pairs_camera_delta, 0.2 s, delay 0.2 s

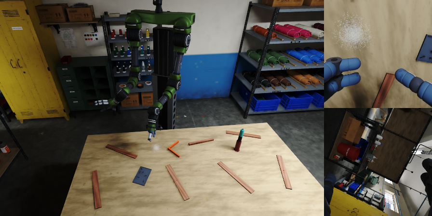R -530 -8 1597, -94 33 -12, -4 -42 -91, 126, tips 0 -75 146, 12 74 147, -12 74 147. L -84 253 1536, -2 87 49, -21 47 -85, 46, tips 0 32 130, 12 -31 130, -12 -31 130. Base. Camera 2000, -1 -82 -57

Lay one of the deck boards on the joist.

R: position x=-17 y=+8 z=+4 rotation rx=+0.0 ry=+0.5 rz=-0.7 thumb thumb_x=+0 thumb_y=+0 thumb_z=+0 index index_x=+0 index_y=+0 index_z=+0 middle middle_x=+0 middle_y=+0 middle_z=+0 | L: position x=-14 y=+2 z=+0 rotation rx=+0.0 ry=+0.5 rz=-0.7 grip=+1 thumb thumb_x=+0 thumb_y=+0 thumb_z=+0 index index_x=+0 index_y=+0 index_z=+0 middle middle_x=+0 middle_y=+0 middle_z=+0 | base forward=+48 left=-86 turn_left=-8.1
